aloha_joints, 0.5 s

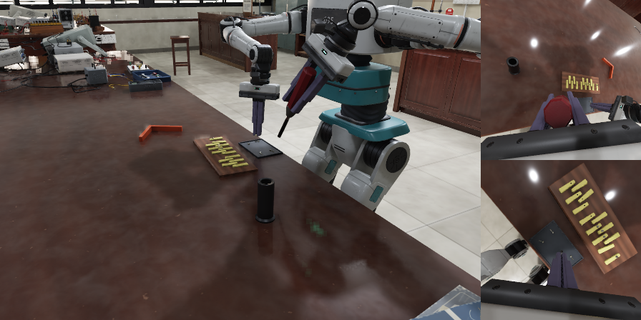R joints 84 23 -100 110 -103 77 46, 390 -29 57, 7 7 -99, 68 -73 0, 2. L joints 84 81 -73 121 -79 67 -131, 448 261 238, 36 -42 -83, 8 -88 48, 33. Torso joints 335. Base. Camera 973 1037 489, -40 -82 -40, -90 44 0
[1.466, 1.417, -1.270, 2.110, -1.381, 1.168, -2.285, 0.26, 1.467, 0.398, -1.737, 1.917, -1.804, 1.338, 0.799, 0.01, 0.335, 0.000, 0.000, 0.000]

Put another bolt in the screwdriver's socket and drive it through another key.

[1.481, 1.307, -1.286, 2.239, -1.508, 1.155, -2.028, 0.00, 1.486, 0.454, -1.758, 1.914, -1.744, 1.221, 0.143, 0.00, 0.337, 0.000, 0.000, 0.000]
